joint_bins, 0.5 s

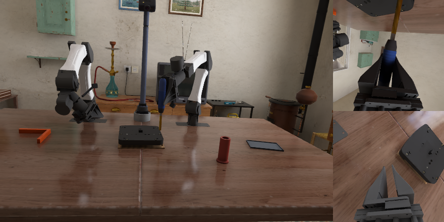R joints -2 17 110 77 55 17, 269 -200 88, -32 58 -75, 52 77 38, 18. L joints 35 -22 132 2 90 0, 370 79 185, 75 -54 -39, 58 81 0, 30. Camera 1360 -9 386, -97 11 -23, 10 99 7

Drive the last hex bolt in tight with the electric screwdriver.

128 128 128 128 128 128 62 128 128 129 126 128 128 67
